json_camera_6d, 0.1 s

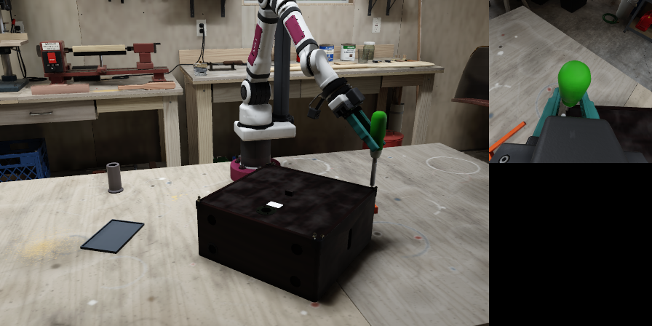R 306 -44 1016, 56 81 -17, -61 27 -74, 29. Camera 553, 0 -94 -34
{"arm": {"position": [0.306, -0.044, 1.016], "rotation": [0.556, -0.523, -0.646, -0.612, 0.269, -0.744], "gripper": 0.029}}

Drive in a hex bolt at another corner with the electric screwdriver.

{"arm": {"position": [0.306, -0.042, 1.016], "rotation": [0.555, -0.523, -0.646, -0.612, 0.269, -0.744], "gripper": 0.000}}
